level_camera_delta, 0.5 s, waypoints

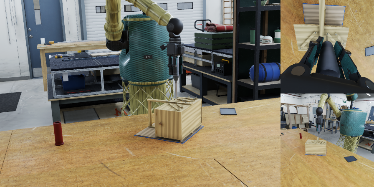R 174 297 1784, 0 100 0, 70 0 71, 32. Base. Camera 626, -1 22 97, 100 5 0

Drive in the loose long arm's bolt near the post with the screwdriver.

R497496502500500500491
